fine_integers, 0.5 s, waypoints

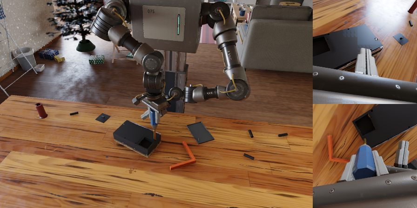R 490 48 201, 0 0 -100, -53 -85 0, 34. L 400 -38 112, 49 -71 -50, -82 -57 0, 1. Base. Camera 1225 274 892, -75 -22 -62, -27 96 -2
48965,4807,20125,-30175,8659,55,3417,40031,-3842,11218,21084,-11006,12187,60,0,0,0

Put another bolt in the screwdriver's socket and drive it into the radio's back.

49028,4715,20309,-30178,8657,40,0,40019,-3849,11229,21085,-11006,12186,530,-2,1,0
